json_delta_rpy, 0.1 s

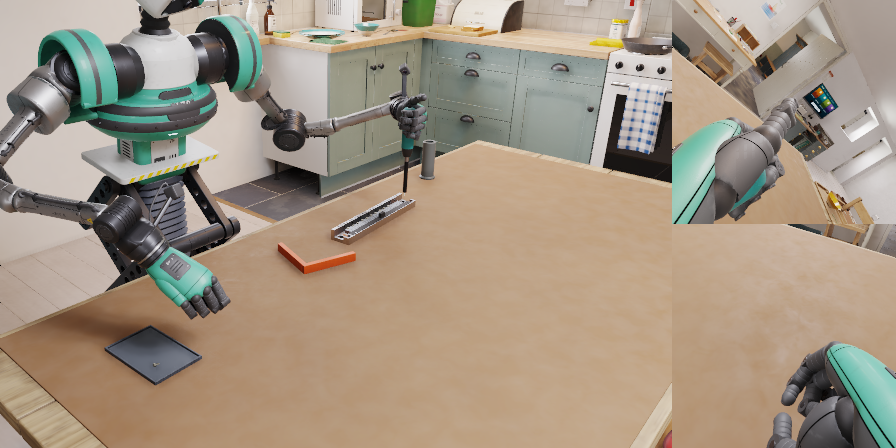R 541 -265 75, -12 44 -89, 99 10 -8, 1, tips 18 36 106, 18 59 108, 6 44 74, -10 40 66, -22 39 59. L 457 378 274, 8 -100 2, -100 -8 0, 0, tips 65 -96 79, 21 -45 80, 5 -43 80, -11 -36 77, -29 -50 77. Base. Camera 1334 -843 658, -60 69 -41, 75 66 1

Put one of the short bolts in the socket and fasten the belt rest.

{"right": {"position": {"x": -1.7, "y": -14.3, "z": -3.0}, "rotation": {"roll": -3.6, "pitch": -0.5, "yaw": -0.2}}, "left": {"position": {"x": -2.4, "y": 11.0, "z": -7.6}, "rotation": {"roll": 0.2, "pitch": 0.0, "yaw": 0.6}}}
